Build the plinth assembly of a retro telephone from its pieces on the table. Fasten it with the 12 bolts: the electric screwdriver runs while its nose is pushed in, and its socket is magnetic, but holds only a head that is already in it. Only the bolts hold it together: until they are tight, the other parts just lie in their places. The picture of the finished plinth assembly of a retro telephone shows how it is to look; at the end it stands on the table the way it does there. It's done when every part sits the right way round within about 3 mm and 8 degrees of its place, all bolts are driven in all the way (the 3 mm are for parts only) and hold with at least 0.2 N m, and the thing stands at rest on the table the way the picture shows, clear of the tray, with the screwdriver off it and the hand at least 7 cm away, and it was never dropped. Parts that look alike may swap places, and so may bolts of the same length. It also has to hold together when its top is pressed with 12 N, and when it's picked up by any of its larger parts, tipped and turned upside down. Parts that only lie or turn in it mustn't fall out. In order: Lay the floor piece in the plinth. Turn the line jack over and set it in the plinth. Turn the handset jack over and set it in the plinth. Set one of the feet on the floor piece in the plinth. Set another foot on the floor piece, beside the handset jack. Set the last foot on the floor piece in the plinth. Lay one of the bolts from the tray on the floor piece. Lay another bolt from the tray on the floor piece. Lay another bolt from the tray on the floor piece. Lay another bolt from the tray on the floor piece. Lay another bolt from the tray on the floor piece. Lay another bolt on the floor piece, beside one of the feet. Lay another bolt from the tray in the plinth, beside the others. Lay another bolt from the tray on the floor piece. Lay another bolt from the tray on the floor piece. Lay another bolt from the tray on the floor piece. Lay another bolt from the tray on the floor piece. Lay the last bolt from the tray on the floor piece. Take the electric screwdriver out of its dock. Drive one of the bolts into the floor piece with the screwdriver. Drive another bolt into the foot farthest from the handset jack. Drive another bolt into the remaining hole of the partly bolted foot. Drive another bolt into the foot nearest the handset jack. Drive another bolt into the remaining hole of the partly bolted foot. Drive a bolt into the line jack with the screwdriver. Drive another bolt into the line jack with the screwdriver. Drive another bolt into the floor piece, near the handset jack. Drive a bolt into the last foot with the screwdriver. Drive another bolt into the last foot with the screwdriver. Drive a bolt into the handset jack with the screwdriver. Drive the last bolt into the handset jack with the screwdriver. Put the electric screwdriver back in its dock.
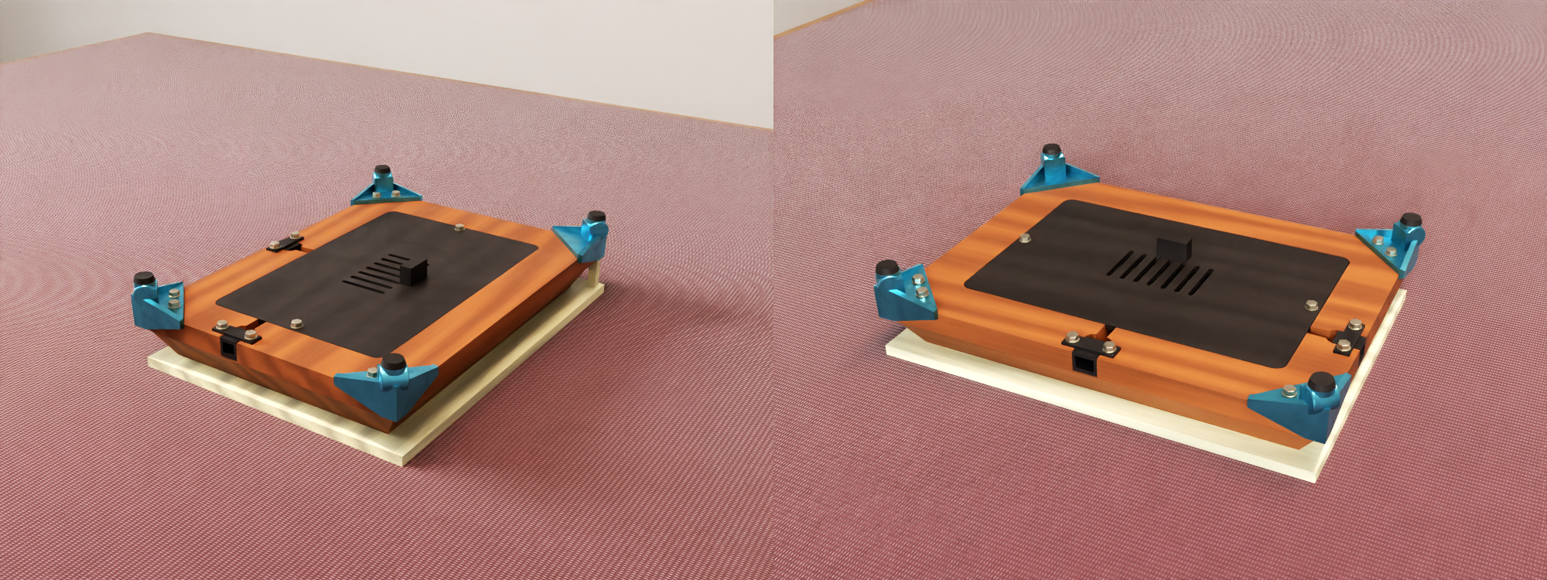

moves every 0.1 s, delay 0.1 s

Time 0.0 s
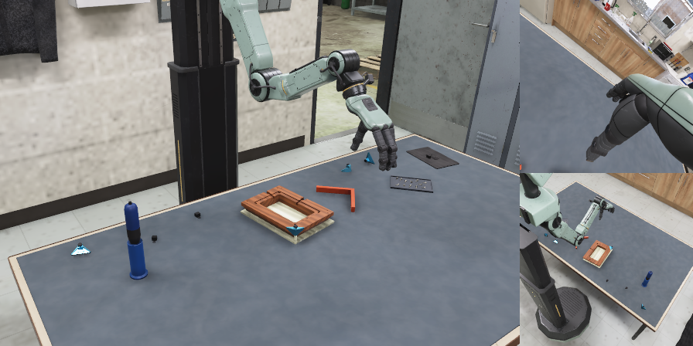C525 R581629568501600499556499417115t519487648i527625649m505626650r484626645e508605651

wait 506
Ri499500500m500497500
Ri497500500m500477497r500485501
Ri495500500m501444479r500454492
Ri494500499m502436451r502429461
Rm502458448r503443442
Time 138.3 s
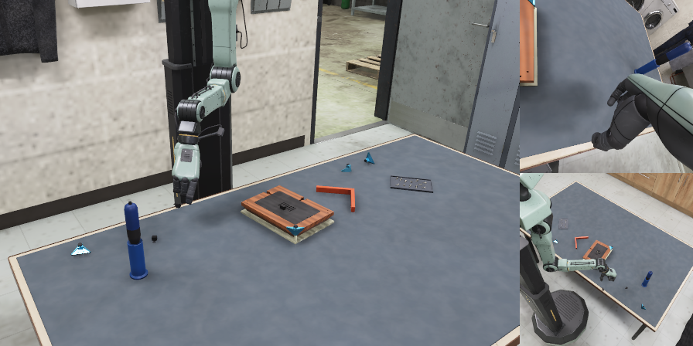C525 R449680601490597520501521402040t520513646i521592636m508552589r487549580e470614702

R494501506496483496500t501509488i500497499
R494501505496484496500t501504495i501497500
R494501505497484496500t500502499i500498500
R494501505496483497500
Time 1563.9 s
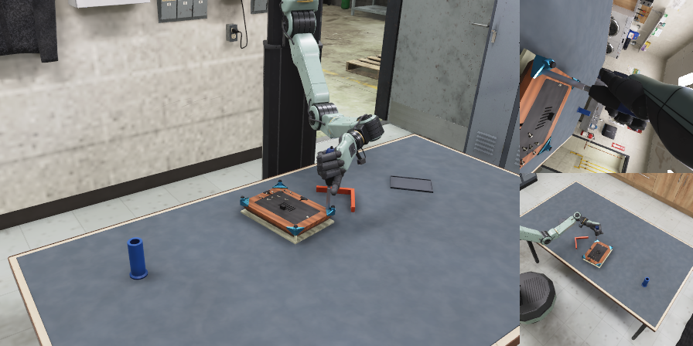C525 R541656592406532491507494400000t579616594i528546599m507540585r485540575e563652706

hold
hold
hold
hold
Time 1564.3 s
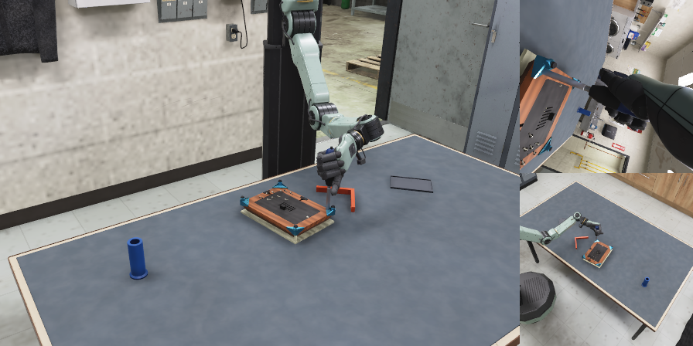C525 R541656592406533491507494400000t579616594i528546599m507540585r485540575e563652706

hold
hold
hold
hold
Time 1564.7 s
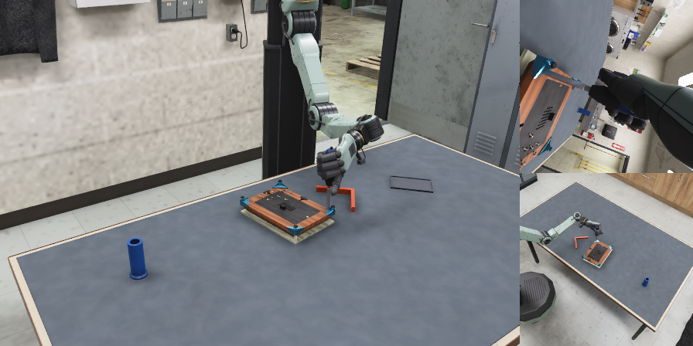C525 R541656592406532491508494400000t580615594i528546599m507541585r485540576e563652706

hold
hold
hold
hold
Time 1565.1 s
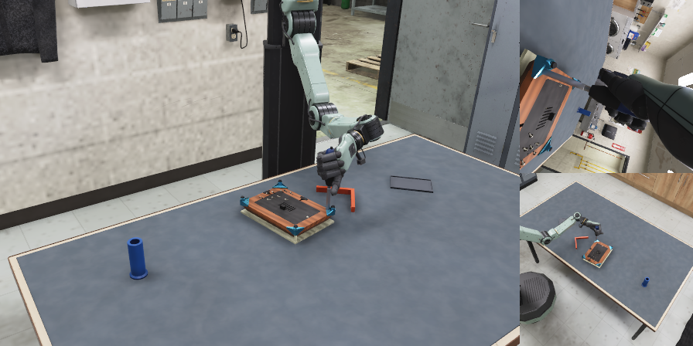C525 R541656592406533491508494400000t579615594i528546599m507540585r485540575e563652706

hold
hold
hold
hold
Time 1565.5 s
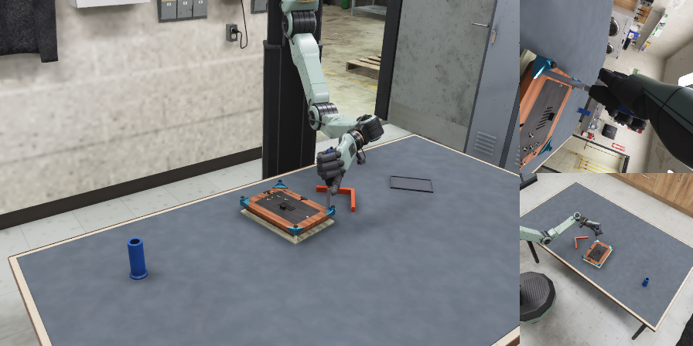C525 R541656592406533491508494400000t579615594i528546599m507540585r485540575e563652706

hold
hold
hold
hold
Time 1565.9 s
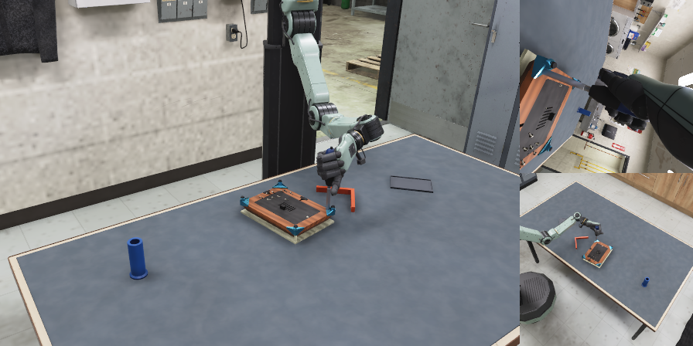C525 R541656592406533491508494400000t579615594i528546599m507540585r485540575e563652706

hold
R501502500
R501500500
R501499500
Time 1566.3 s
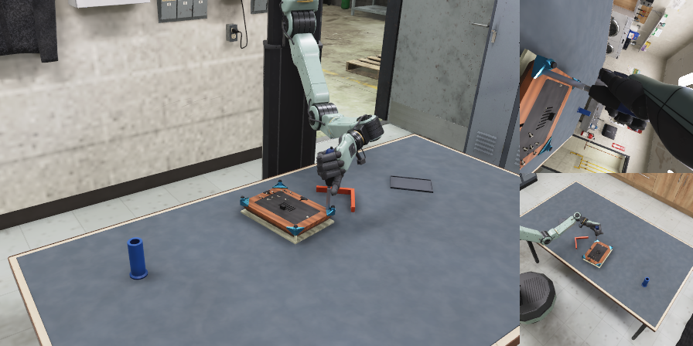C525 R541656592406533491507494400000t579615594i528546599m507540585r485540575e563652706

R499499500500500499500
R495501500501500496500
R491502500501500492500
R488504500500500489500
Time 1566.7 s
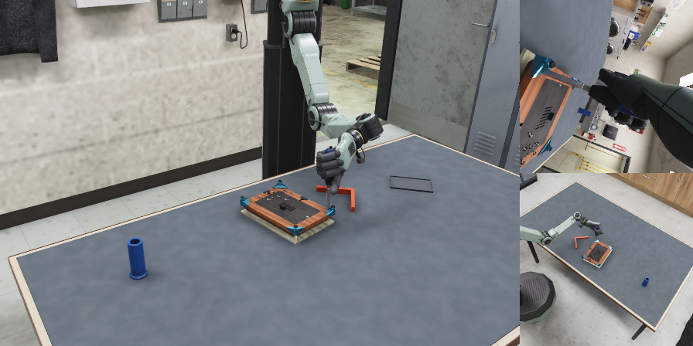C525 R541656592407535491508495400000t579616594i528546599m507540585r485540575e563652706

R486505499501500488500
R486506499501500487500
R486507498501500487500
R486507499501500487500
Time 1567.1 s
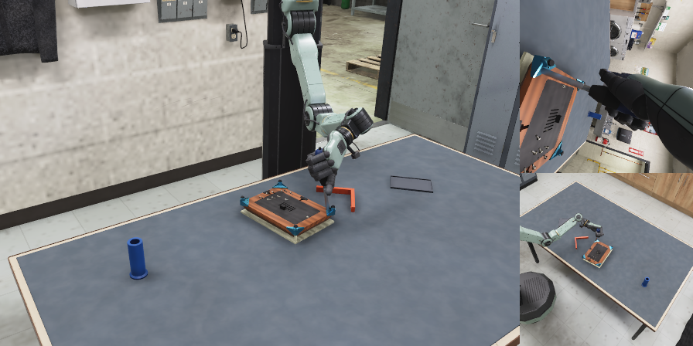C525 R535659592414550492507495400000t579615594i528546599m507540585r485540575e558653705

R487508499501500487500
R489508499501500489500
R491504499501501491500
R494497500
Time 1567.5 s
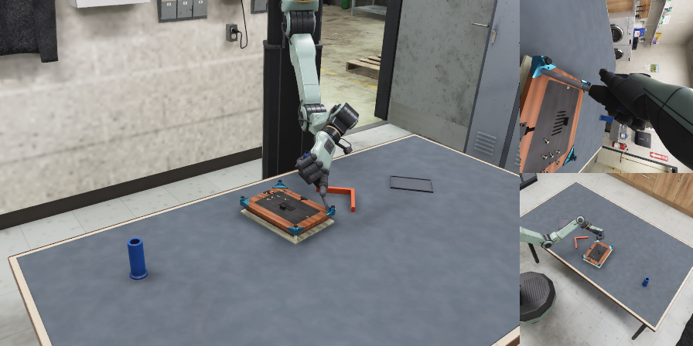C525 R530663591424564492506495400000t579615594i528546599m507540585r485540575e553653704

R493491501500500497500
R485489504500500495500
R473491508500501492500
R462498512500501488500
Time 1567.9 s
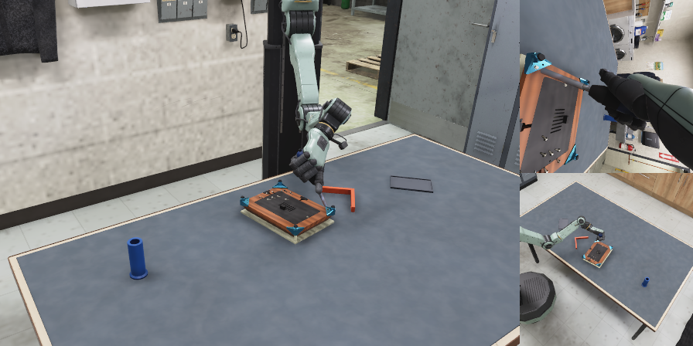C525 R526661592428569493505496400000t579615594i528546599m507540585r485540575e550652703

R454505515501501485500
R452510516501501485500
R453513516501501485500
R454516516501501484500
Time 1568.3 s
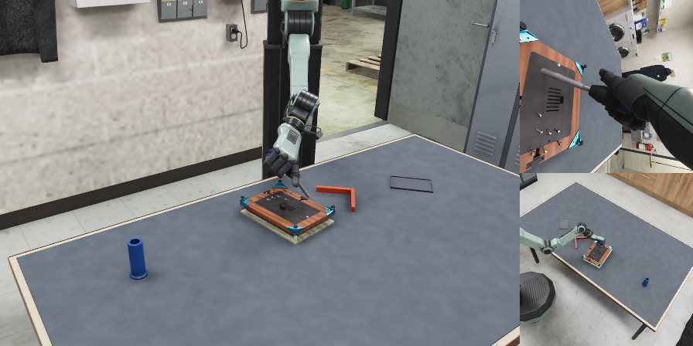C525 R508663598443582495503496400000t579615594i528546599m507540585r485540575e538655706

R455517515501501485500
R459520514501501486500
R466521512501501487500
R477519509500501490500
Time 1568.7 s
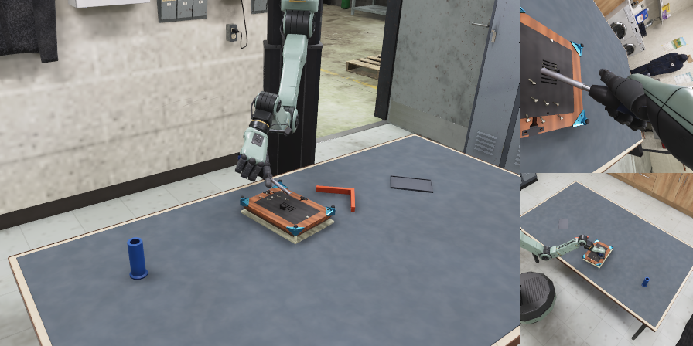C525 R490672605462593497501497400000t579615594i528546599m507540585r485540575e525657710

R488515506500501495500
R496508503500500498500
hold
hold
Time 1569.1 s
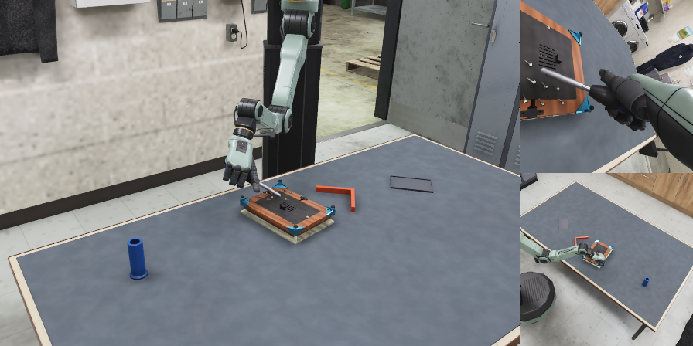C525 R483679607471596497500497400000t579615594i528546599m507540585r485540575e520658713

hold
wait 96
R501499501
R504502501
R507505501
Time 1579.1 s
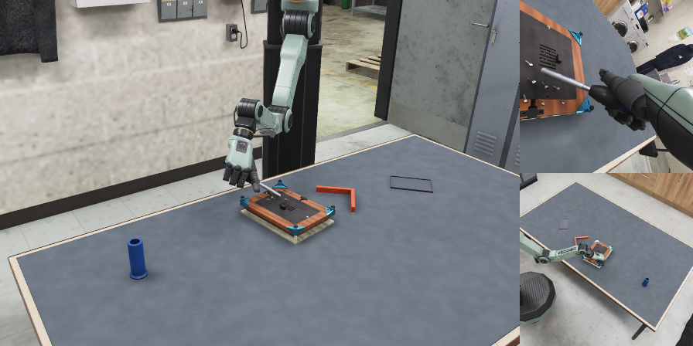C525 R484679607471596497500497400000t579615594i528546599m507540585r485540575e520658713

R508506500
R507504500
R506502500500499500500
R505500500
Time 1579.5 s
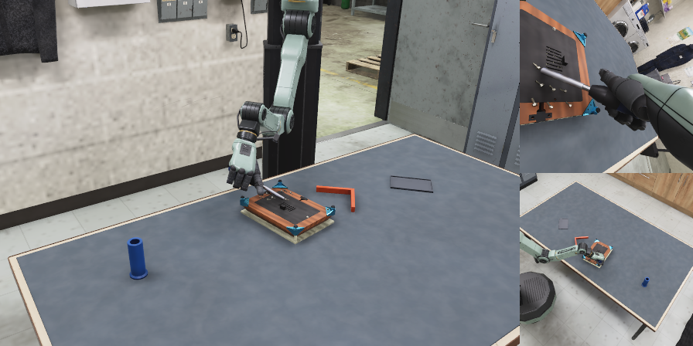C525 R487681607471596497500497400000t579615594i528546599m507540585r485540575e522659714

R506499501500500500500
R507499501
R509499501
R510499501
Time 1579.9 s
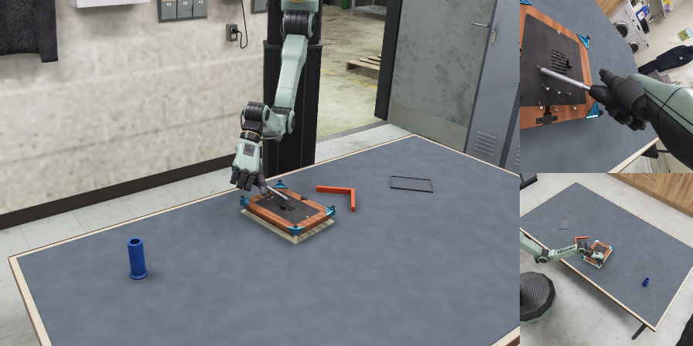C525 R489682608471596497501497400000t579615594i528546599m507540585r485540575e523660714

R511498501
R511499501
R510499501
R509499501
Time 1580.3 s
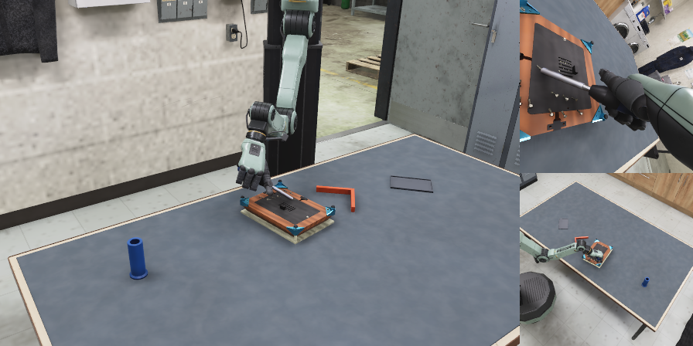C525 R494682608471596497501497400000t579615594i528546599m507540585r485540575e525660715

R508498501500500501500
R507496501
R505495501500500502500
R505494501500500504500
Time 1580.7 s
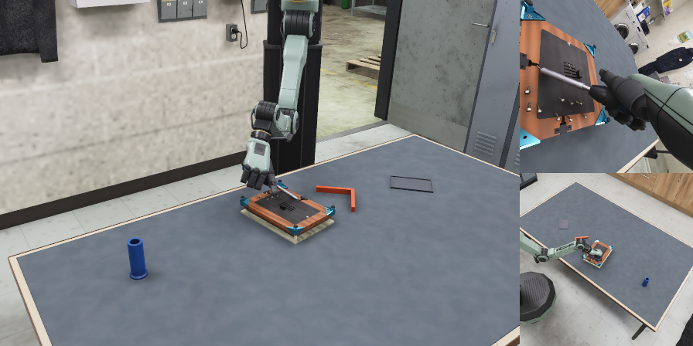C525 R497681608469595497501497400000t579615594i528546599m507540585r485540575e527661716

R506491500500500507500
R507487500500500509500
R508485501499500510500
R510485501499500512500
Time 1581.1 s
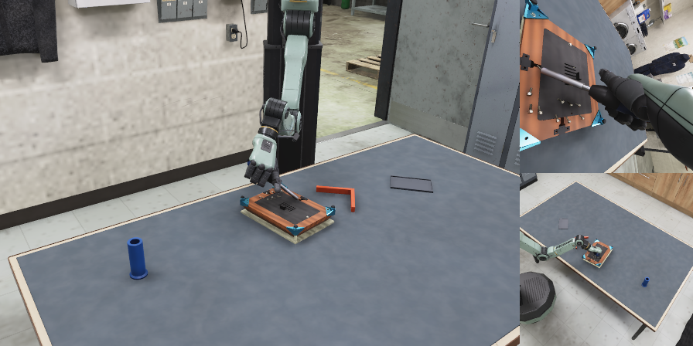C525 R499677608459591497501497400000t579615594i528546599m507540585r485540575e530661715

R512484500499500513500
R513483500500500514500
R515483501500500516500
R517483501499500517500
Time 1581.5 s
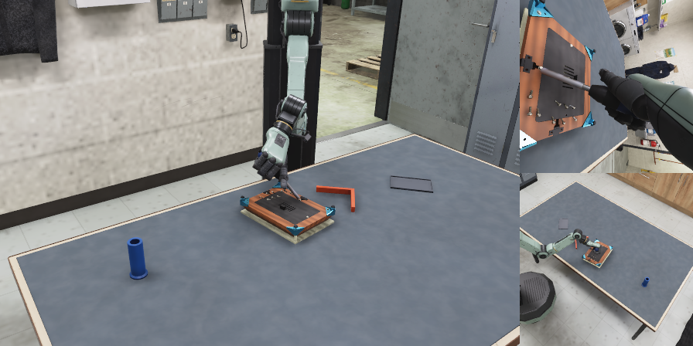C525 R503669608440580495502496400000t580615594i528546599m507540585r485540575e536662716

R518482501499500517500
R518480501499500518500
R520482500499500518500
R521484499500500518500
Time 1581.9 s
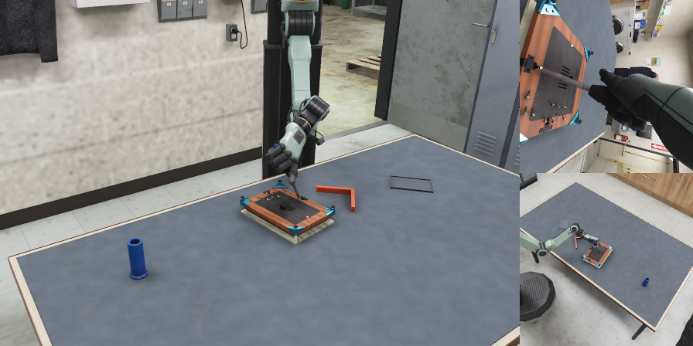C525 R510661609421561494503495400000t580615594i528546599m507540585r485540575e544663717

R522486498502500518500
R523488496503499517500m500503492
R522490495504499516500m500503492r499502495
R519492496503499514500
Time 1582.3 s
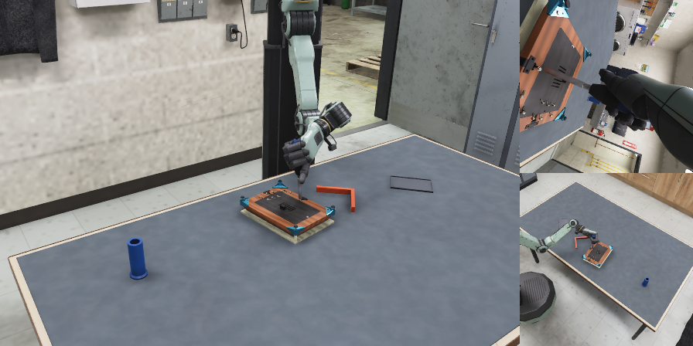C525 R519655607408538495505499400000t580615594i528546598m506540582r485540575e551663717

R515494497502499510500i500500491r500503495
R510496498501499506500m500503492r500503495
R504497499
Ri501501491
